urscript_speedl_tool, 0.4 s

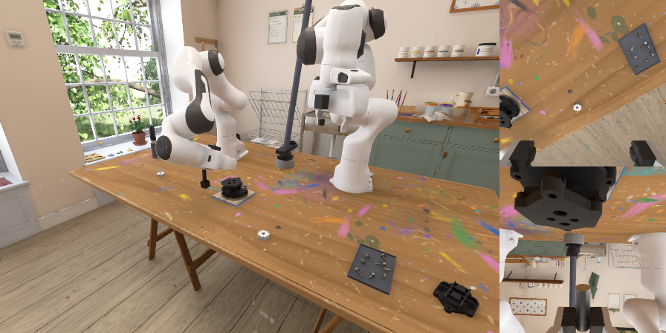R -108 335 880, 52 44 73, -83 4 56, 11. L 230 141 674, 0 100 0, 36 0 -93, 80. Camera 1252, 0 37 93, 100 0 0

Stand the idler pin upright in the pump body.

speedl(in_tool([0.089, -0.041, 0.048, 0.02, -0.34, 0.11]), a=5) # right
rq_move(255) # right
speedl(in_tool([0.000, 0.000, 0.000, 0.00, 0.00, 0.00]), a=5) # left
rq_move(0) # left
